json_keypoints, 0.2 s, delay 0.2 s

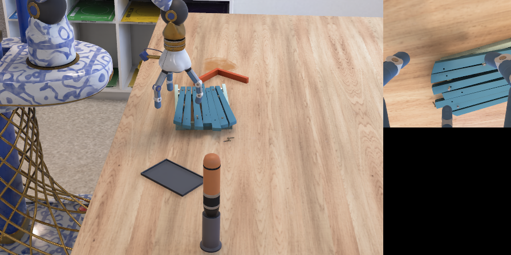R 444 -125 102, 0 0 -100, 65 76 0, 116, tips 0 -66 147, 57 33 147, -57 33 147. Base. Camera 615 -1759 903, -7 87 -48, 100 8 0
{"arm": {"points": [444.0, -125.5, 222.5, 399.3, -176.8, 102.5, 488.1, -74.0, 102.4], "thumb": [0.0, -65.8, 146.8], "index": [56.9, 33.1, 146.8], "middle": [-57.3, 33.0, 146.9]}, "base": [0.0, 0.0, 0.000]}

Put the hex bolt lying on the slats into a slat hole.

{"arm": {"points": [502.4, -57.1, 219.2, 436.9, -76.6, 99.5, 566.6, -36.8, 99.0], "thumb": [0.0, -66.5, 146.2], "index": [57.1, 33.3, 146.8], "middle": [-56.6, 33.0, 146.5]}, "base": [0.1, 0.1, 0.000]}
